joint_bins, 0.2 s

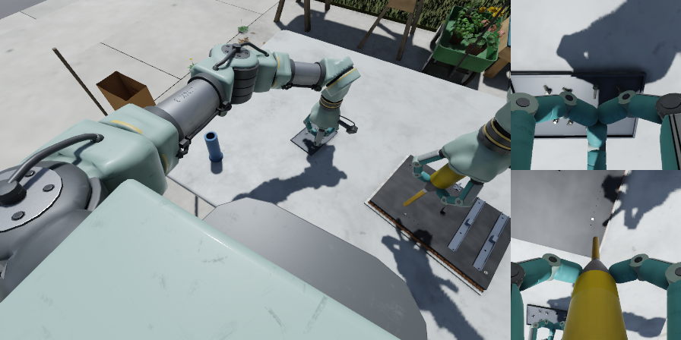R joints 111 37 -119 109 -104 83 74, 472 -190 945, 0 -1 -100, -85 52 0, 28, tips 0 -22 132, 19 11 132, -19 11 132. L joints 78 13 -97 57 -121 90 -147, 606 95 787, -1 0 -100, -97 -24 1, 1, tips 0 10 124, 7 -3 122, -7 -3 122. Torso joints 355. Base. Head 30 59. Camera 87 33 1374, 45 26 -86, 50 -87 0

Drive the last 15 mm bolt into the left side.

128 128 128 128 128 128 128 24 128 128 128 128 128 128 128 128 128 127 126 127 123 130 126 117 0 128 125 128 126 129 128 130 129 129 128 128 128 128 128 128
